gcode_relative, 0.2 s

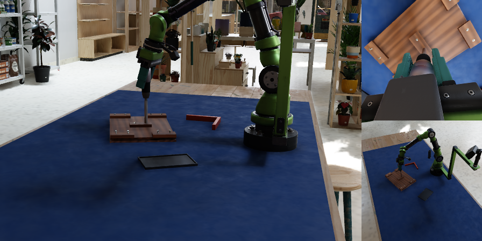R 441 -56 164, 27 -3 -96, -12 -99 0, 37. Camera -34 1545 434, 20 -95 -23, -98 -21 2

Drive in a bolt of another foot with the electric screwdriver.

G91 G1 X-0.2 Y0.1 Z-0.8 A0.0 B0.0 C0.0 S0.0
